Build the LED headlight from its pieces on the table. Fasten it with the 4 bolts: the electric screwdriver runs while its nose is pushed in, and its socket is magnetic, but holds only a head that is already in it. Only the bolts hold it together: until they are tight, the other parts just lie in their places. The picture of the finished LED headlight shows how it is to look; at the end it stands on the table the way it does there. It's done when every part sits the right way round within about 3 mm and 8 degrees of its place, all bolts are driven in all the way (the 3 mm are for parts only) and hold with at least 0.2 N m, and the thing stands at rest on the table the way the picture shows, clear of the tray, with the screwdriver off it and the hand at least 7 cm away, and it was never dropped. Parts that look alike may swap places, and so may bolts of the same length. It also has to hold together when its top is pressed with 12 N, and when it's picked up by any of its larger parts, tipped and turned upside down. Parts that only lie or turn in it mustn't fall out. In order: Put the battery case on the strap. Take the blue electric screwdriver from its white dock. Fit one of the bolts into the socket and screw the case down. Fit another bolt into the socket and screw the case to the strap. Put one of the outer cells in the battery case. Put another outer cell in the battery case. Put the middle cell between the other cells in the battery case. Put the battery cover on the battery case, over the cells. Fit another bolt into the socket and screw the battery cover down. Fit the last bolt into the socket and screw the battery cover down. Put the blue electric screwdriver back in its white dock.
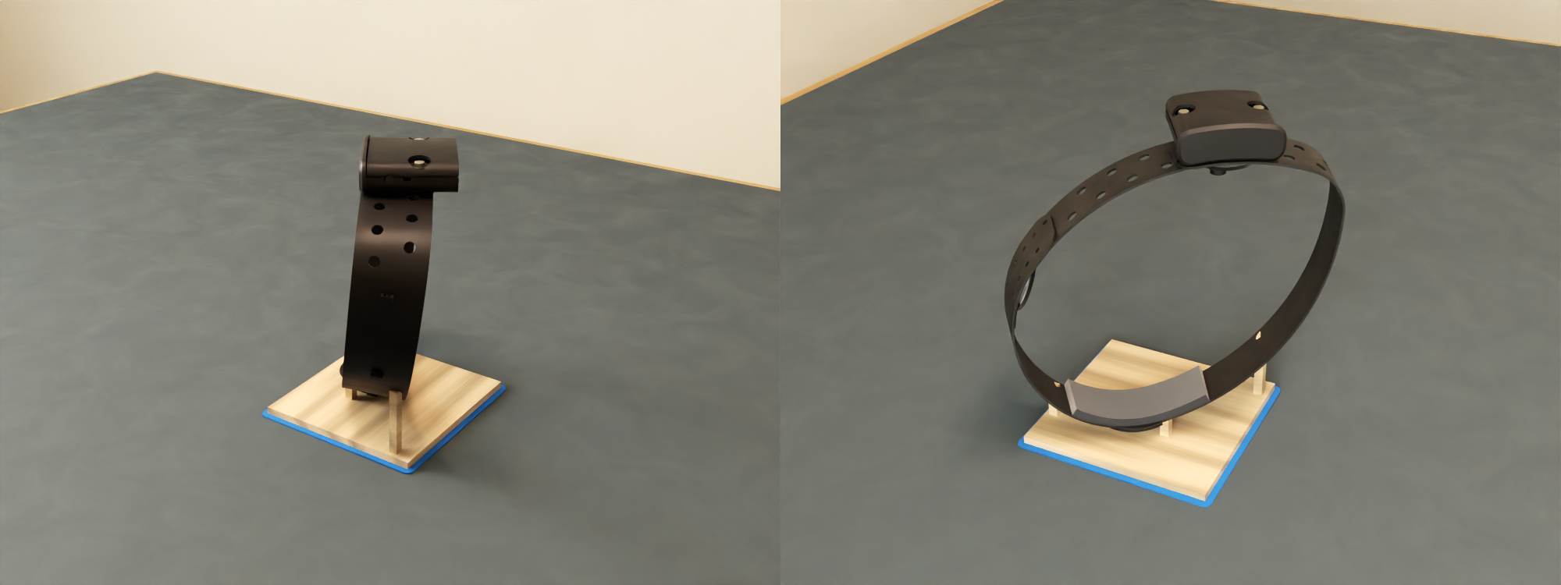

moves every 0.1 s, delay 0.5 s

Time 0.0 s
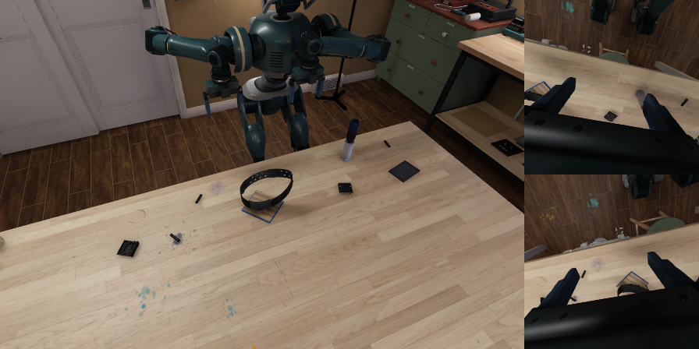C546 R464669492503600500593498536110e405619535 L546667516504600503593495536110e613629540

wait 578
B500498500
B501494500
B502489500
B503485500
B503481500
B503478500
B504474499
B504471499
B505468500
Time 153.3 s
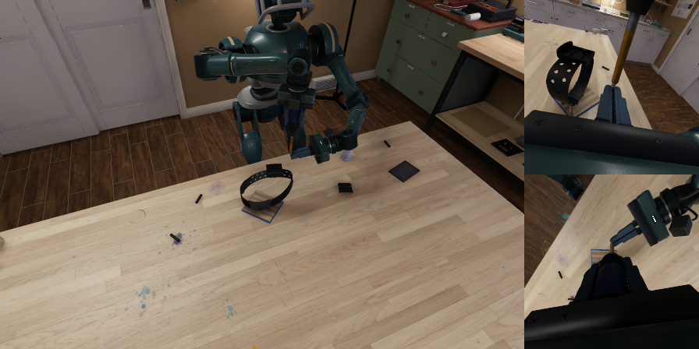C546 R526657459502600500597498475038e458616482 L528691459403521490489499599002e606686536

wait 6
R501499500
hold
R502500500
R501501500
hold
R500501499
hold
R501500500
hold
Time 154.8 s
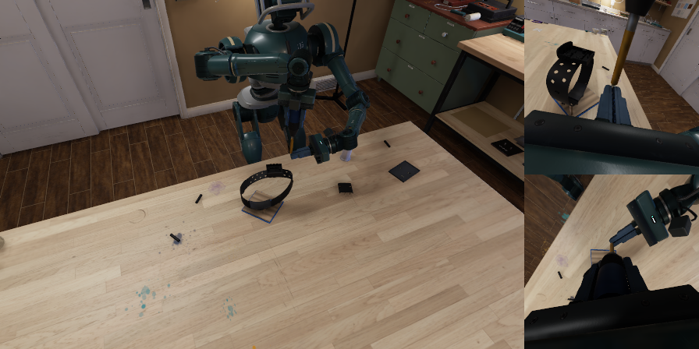C546 R527658459502600500597498475038e459616482 L528691459403521490489499599002e606686536

R501500502
hold
R499500501
hold
R498500500
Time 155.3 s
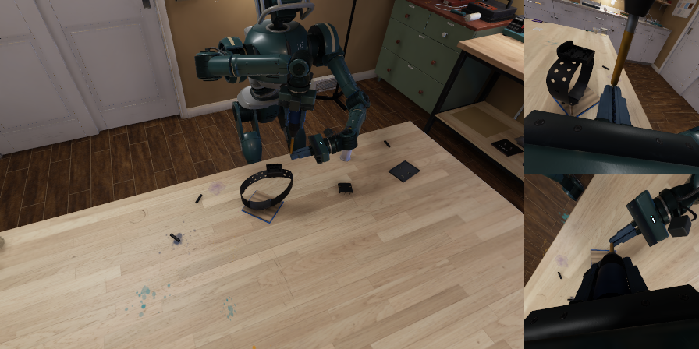C546 R527658459501600500597499475038e459616481 L528691459403522490489499599002e606686536

R498500499
R499500498500500500500
hold
R501500499
R502500500499501500500
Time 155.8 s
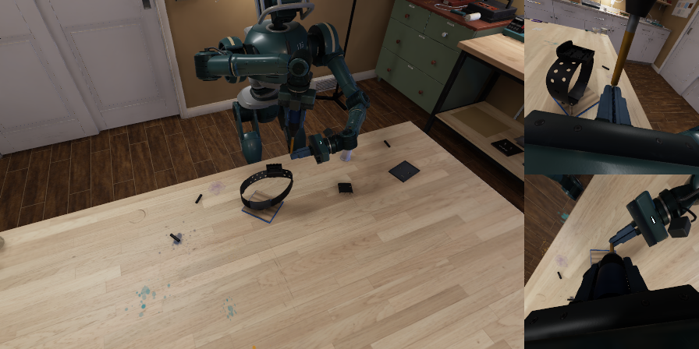C546 R526658459502600499597498475038e458616481 L528691459403522490489499599002e606686536

R501499500499506500500
R500499501499511500500
R500500500499516499500
R500500500499519499500
R501500499500520500500
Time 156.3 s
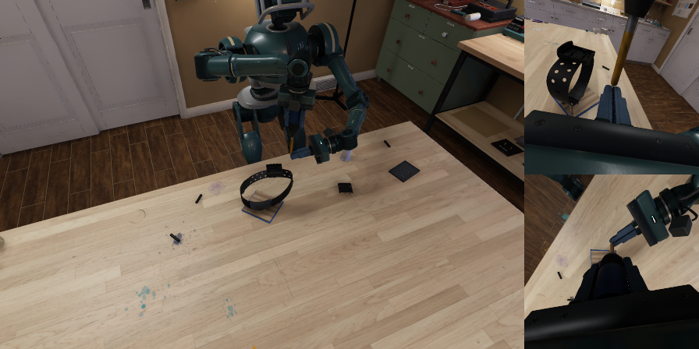C546 R526658459502600500597498475038e459616481 L528691459403522489489499599002e606686536

R501499500500520500500
R500500500499520500500
R500500500499519499500
R500500499500515499500
R500499499500511500500
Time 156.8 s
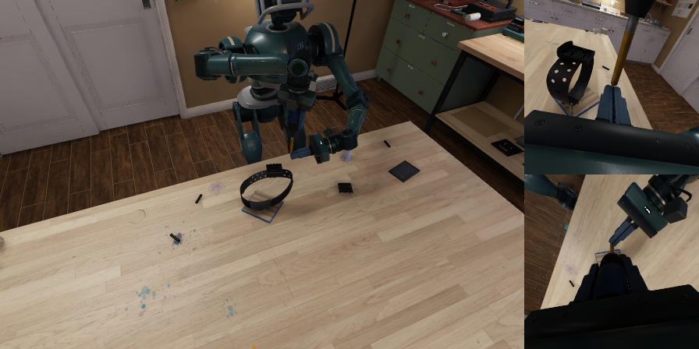C546 R527658459501600499586498448038e459615482 L528691459403522490489499599001e606686536

hold
hold
R500500500499500500500
hold
hold
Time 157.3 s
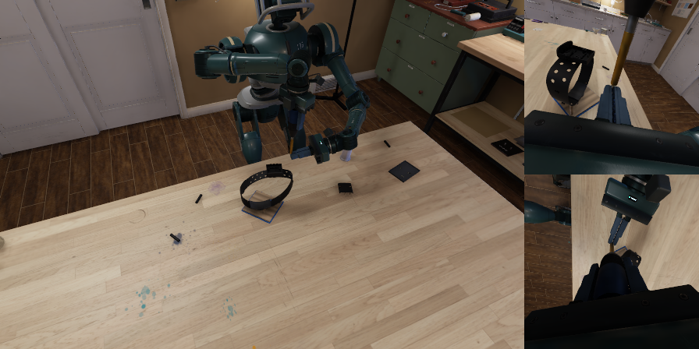C546 R527658459501600499566499425038e458614482 L528691459403522490489499599002e606686536

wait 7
R500499500499498500500
R500500500499493500500
R500500500499487500500
R500500500500482500500
R500500500500478500500
R500500500499477499500
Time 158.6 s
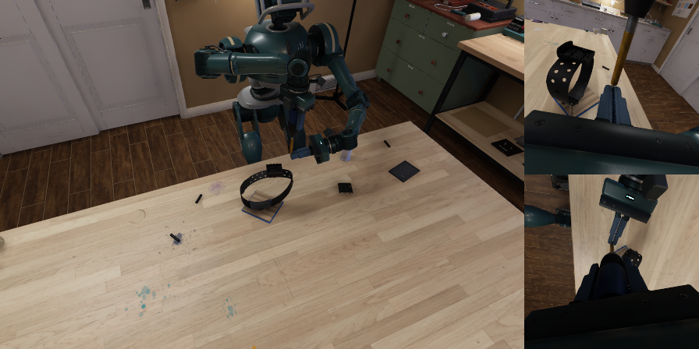C546 R528658459501600499566498425038e458614482 L528691459403522489489499599002e606686536

R500499501499477499500
R500498501499477500500
R500499500500477500500
R500500500500476500500
R500500500500476500500
